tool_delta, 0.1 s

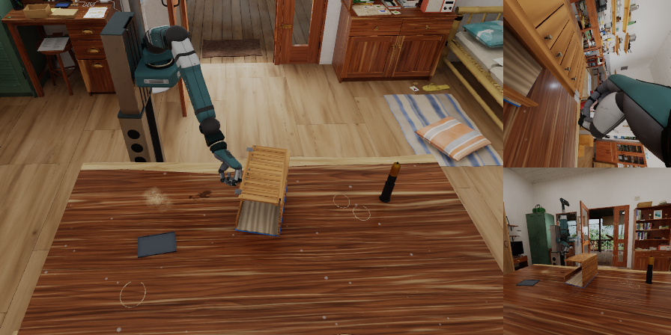R -76 1056 1008, -15 81 -57, 87 -17 -47, 0, tips 18 40 106, 19 52 108, 7 44 72. Base. Camera 1282, 1 69 73, 100 -1 0

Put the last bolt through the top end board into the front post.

R500479498507512512501t500500499i500499499m500500499 B500500500
